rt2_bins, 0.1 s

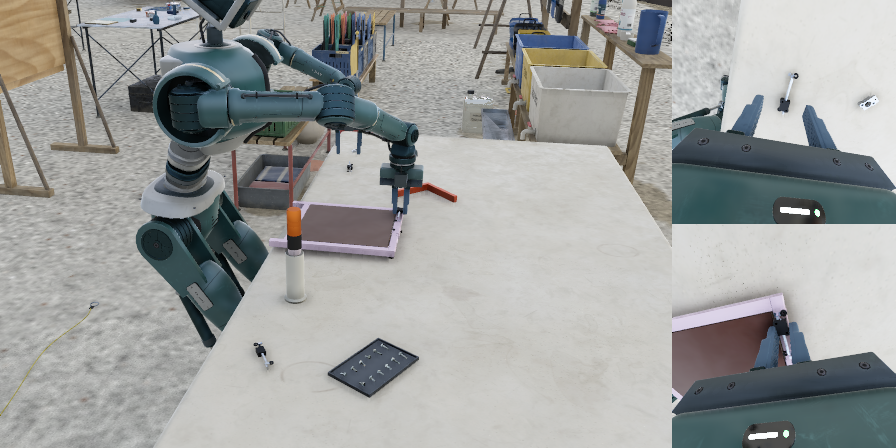R 491 75 40, 0 0 -100, 100 1 0, 16. L 285 489 62, 0 0 -100, 99 17 0, 56. Base. Camera 602 -1594 738, -15 90 -41, 99 17 1

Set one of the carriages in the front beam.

0 128 128 128 128 128 128 183 128 128 128 128 128 128 126 128 128 128
